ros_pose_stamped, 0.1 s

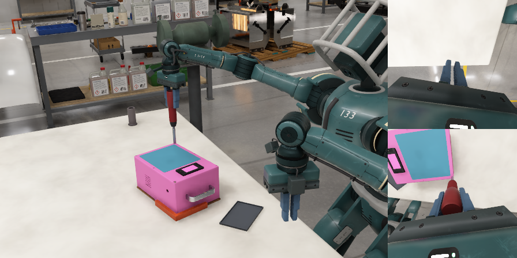R 548 -435 296, 3 2 -100, 50 -86 0, 34. L 420 341 267, 0 -1 -100, -100 9 0, 9. Base. Camera 792 1140 833, -19 -91 -38, -97 22 -5
right_pose: {position: {x: 0.5475, y: -0.4354, z: 0.2955}, orientation: {x: -0.965, y: -0.260, z: -0.016, w: 0.006}}
right_gripper: {position: 0.0341}
left_pose: {position: {x: 0.4201, y: 0.3409, z: 0.2665}, orientation: {x: 0.673, y: -0.739, z: 0.004, w: 0.001}}
left_gripper: {position: 0.0086}
base: {forward: 0.0000, left: 0.0000, turn_left: 0.000}

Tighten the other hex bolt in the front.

right_pose: {position: {x: 0.5474, y: -0.4364, z: 0.2917}, orientation: {x: -0.967, y: -0.255, z: -0.012, w: 0.009}}
right_gripper: {position: 0.0003}
left_pose: {position: {x: 0.4206, y: 0.3406, z: 0.2664}, orientation: {x: 0.673, y: -0.739, z: 0.003, w: 0.001}}
left_gripper: {position: 0.0093}
base: {forward: 0.0000, left: -0.0002, turn_left: 0.000}
